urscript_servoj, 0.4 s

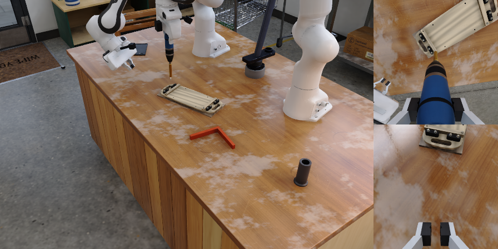R joints -3 30 0 117 37 67 28, 553 -290 87, -38 58 -72, 83 56 1, 10. L joints 25 9 22 114 -3 58 38, 462 -64 290, -1 0 -100, 19 98 0, 36. Camera 1173 1180 917, -43 -67 -60, -84 55 -2
servoj([-0.0500, 0.5212, -0.0002, 2.0438, 0.6441, 1.1779, 0.4827]) # right
rq_move(222) # right
servoj([0.4343, 0.1577, 0.3920, 1.9913, -0.0573, 1.0060, 0.6709]) # left
rq_move(140) # left

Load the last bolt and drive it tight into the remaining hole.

servoj([0.0223, 0.3958, -0.0766, 2.2172, 0.2503, 0.9349, 0.2228]) # right
servoj([0.4182, -0.1096, 0.4025, 2.3374, 0.0615, 0.9159, 0.2945]) # left
rq_move(255) # left
